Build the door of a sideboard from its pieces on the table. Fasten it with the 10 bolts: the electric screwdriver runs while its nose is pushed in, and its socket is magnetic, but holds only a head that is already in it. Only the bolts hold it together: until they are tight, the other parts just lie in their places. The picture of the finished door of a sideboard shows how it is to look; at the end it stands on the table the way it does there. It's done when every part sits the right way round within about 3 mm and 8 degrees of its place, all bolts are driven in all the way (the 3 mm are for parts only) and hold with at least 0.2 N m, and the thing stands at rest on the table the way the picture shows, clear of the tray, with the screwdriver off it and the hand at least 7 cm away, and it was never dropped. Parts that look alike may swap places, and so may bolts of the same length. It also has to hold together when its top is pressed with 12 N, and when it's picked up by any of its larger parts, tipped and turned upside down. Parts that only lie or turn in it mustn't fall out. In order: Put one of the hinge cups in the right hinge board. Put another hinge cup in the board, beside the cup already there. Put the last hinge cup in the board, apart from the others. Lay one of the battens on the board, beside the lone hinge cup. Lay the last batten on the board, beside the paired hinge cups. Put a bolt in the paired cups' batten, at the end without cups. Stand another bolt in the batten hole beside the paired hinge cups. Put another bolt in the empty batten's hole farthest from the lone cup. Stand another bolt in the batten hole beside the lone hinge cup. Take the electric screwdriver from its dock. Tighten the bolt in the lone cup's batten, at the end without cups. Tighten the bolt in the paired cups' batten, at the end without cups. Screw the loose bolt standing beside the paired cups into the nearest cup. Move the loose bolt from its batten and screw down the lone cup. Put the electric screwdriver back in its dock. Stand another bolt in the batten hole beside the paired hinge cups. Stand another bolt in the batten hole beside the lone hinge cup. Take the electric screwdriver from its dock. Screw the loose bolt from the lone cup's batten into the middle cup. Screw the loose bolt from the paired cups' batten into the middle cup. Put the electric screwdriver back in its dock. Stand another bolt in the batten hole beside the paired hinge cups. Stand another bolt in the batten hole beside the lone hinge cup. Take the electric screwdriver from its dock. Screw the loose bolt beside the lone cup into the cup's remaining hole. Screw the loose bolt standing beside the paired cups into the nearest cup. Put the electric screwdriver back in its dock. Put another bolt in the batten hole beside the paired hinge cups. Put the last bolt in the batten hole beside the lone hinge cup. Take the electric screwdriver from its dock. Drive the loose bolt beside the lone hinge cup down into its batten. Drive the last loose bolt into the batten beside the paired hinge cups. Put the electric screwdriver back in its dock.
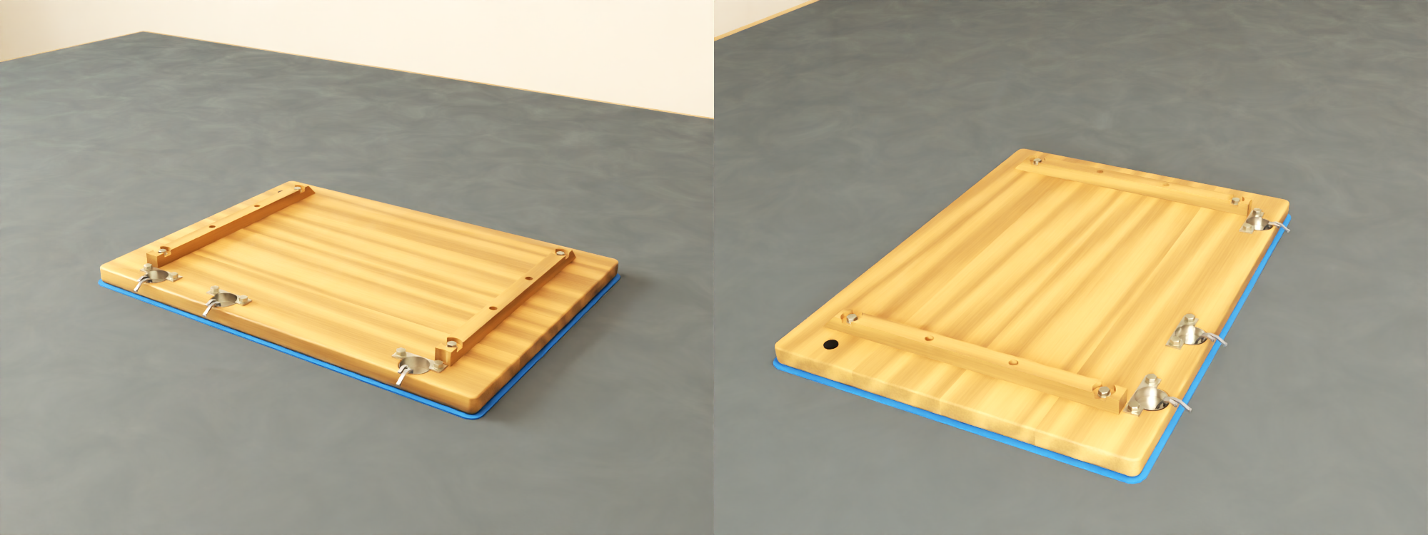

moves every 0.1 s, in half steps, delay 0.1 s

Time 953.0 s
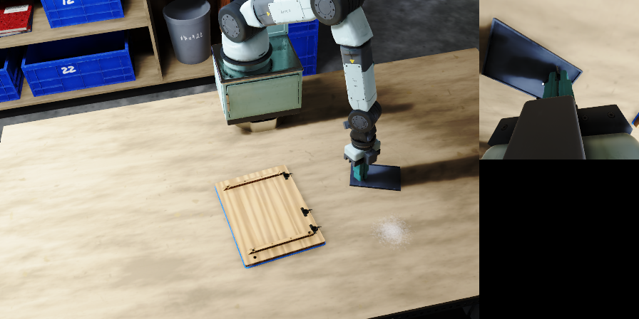C545 R573789512504600493414500449006e549655536

R444454507502472516500
R428462509504462528500
R424470508509458539500
R423476506511460547500
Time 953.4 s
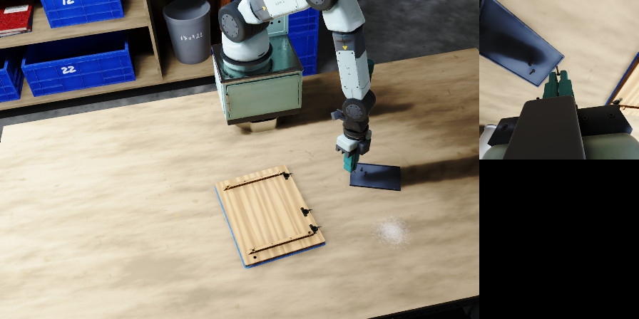C545 R562780513495600495425493434006e543646538

R426482507513462548500
R426484507518464551500
R427486505520466551500
R429486504523468552500
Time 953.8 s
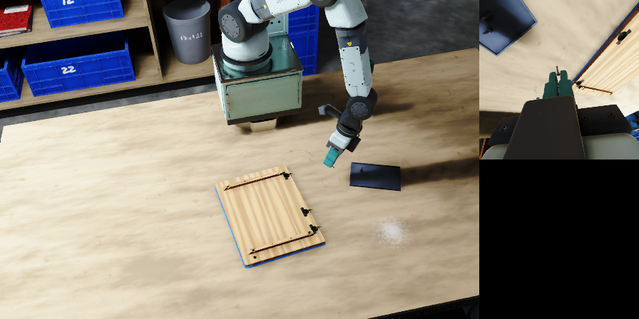C545 R546775515463593499452480415006e545646540

R430490506526472551500
R433494505528476551500
R433500505529478553500
R434504507529480555500
